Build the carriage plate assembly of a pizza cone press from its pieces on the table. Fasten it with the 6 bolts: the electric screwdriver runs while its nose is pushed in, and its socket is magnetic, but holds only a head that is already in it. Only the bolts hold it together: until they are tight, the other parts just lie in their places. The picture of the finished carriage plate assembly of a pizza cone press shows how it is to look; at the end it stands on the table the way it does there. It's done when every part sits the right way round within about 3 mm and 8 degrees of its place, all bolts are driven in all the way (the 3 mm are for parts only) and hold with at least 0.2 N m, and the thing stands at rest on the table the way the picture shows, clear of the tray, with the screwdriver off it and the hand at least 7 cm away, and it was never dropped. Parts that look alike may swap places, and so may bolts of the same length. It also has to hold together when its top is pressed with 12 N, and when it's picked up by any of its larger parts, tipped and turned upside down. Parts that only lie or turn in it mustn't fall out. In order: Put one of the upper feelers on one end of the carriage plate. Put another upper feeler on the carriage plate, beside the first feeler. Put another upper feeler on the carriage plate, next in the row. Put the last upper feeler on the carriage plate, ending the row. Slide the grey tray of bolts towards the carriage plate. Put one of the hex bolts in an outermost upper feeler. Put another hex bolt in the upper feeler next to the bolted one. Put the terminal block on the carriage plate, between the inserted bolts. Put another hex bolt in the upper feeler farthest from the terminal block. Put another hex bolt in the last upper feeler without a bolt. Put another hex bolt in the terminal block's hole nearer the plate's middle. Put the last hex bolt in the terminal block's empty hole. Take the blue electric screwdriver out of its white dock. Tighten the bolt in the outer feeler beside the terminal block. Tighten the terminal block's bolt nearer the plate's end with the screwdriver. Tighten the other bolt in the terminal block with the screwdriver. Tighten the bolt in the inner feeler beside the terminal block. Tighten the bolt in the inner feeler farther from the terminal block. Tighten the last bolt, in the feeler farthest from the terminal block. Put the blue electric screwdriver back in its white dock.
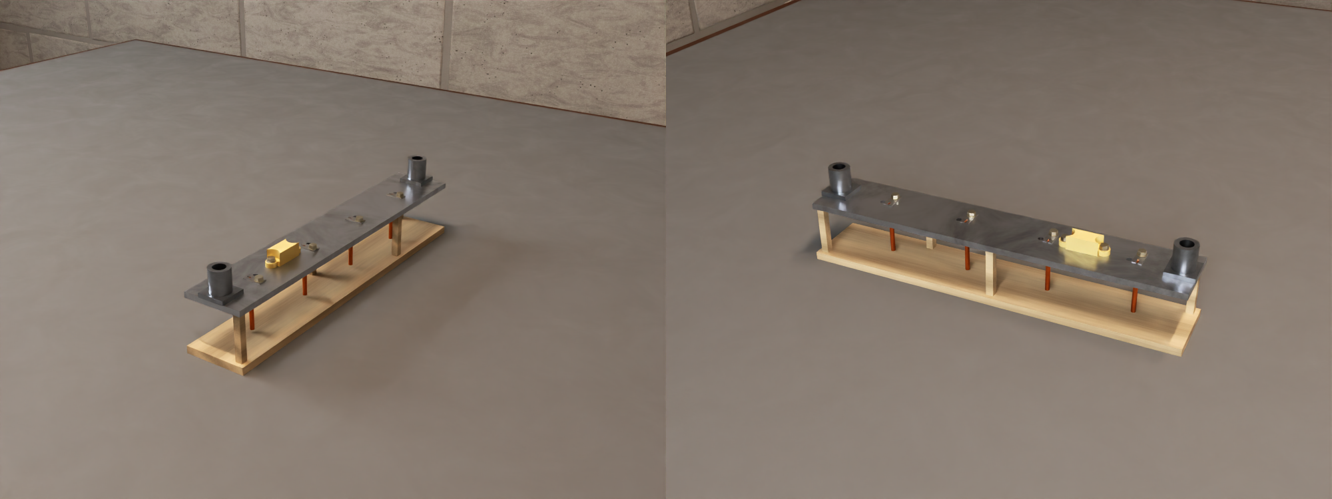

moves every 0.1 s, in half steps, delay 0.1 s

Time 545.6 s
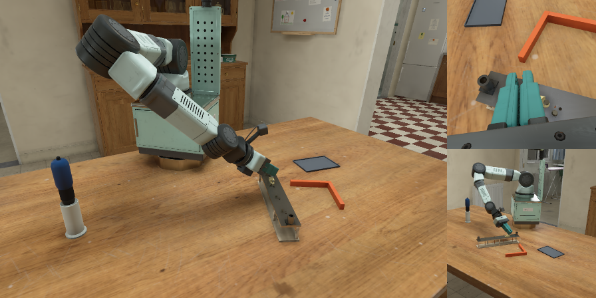C523 R542599441572557540550499413006e441510409

R499504502
R501504503
hold
hold
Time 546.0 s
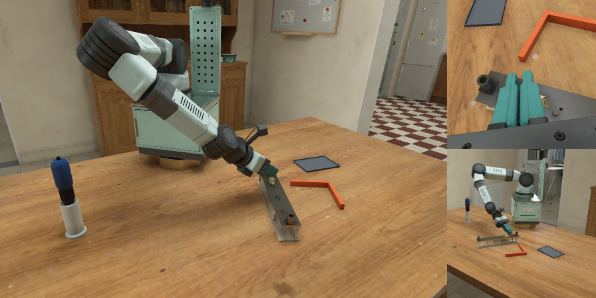C523 R542600441572557540550498413006e440511409

hold
R503504499
R503506499
R504506500
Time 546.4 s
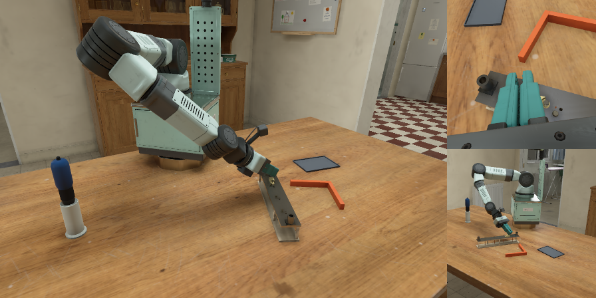C523 R542600441572557541550499413006e441511409

R502504501501500498500
R501502503503500495500
R499500502508500486500
R497498501513500477500
